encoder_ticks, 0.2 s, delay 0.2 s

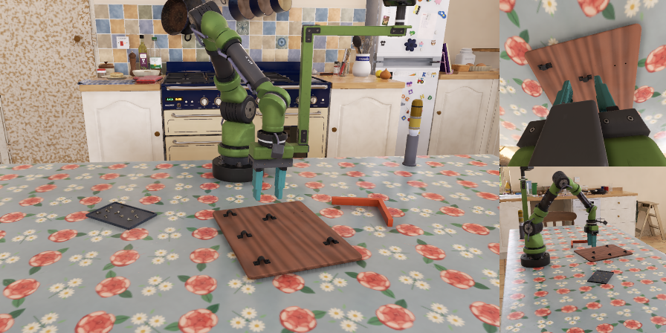R joints 38 32 57 117 159 -62 47, 357 47 72, -2 -5 -100, -18 98 -4, 44. Camera 1259 -83 433, -95 9 -31, 9 100 1
2479,2415,2699,3377,3858,1346,2580,44

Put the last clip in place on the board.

2519,2442,2725,3399,3815,1392,2549,44
